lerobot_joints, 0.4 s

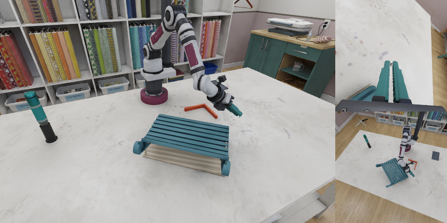R joints -4 45 97 58 56 0, 472 209 121, 18 73 -66, 87 19 45, 6. Camera 926 -336 564, -75 35 -56, 42 91 0
{"j1.pos": -4.3, "j2.pos": 44.6, "j3.pos": 97.2, "j4.pos": 57.5, "j5.pos": 56.4, "j6.pos": -0.1, "grip.pos": 8}

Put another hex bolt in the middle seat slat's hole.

{"j1.pos": 4.5, "j2.pos": 44.1, "j3.pos": 97.4, "j4.pos": 61.4, "j5.pos": 56.5, "j6.pos": 16.6, "grip.pos": 0}
